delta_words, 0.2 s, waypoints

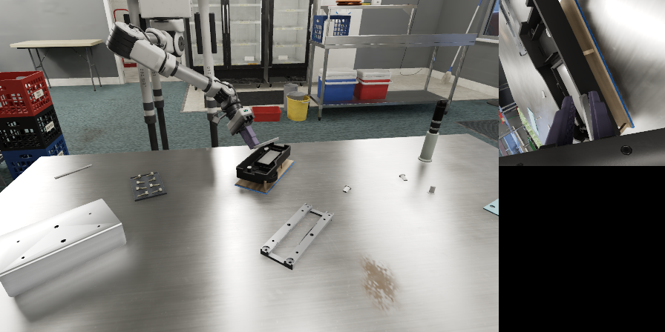R 11 438 986, 48 68 -55, -46 73 50, 19. Base. Camera 520, 0 47 88, 100 1 0

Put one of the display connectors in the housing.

R right 5 up 3 away 2 tipaway 11 tipleft 9 open 1
